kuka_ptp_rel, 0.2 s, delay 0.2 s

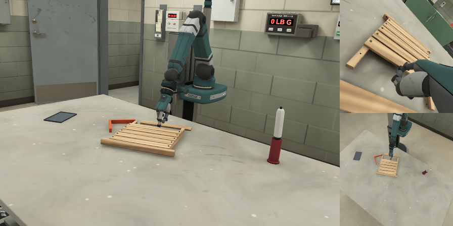R joints 83 25 121 4 0, 139 -485 27, -1 12 -99, 13 -98 -12, 0, tips 33 78 95, 28 110 121, 5 41 64. Torso joints 508. Base. Camera 977 -1580 501, -57 77 -29, 79 60 6

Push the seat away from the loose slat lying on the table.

PTP_REL {A1 -0.21, A2 0.83, A3 -1.77, A4 0.91, A5 0.18}
SET_index({index_x -0.3, index_y 1.1, index_z -0.6})
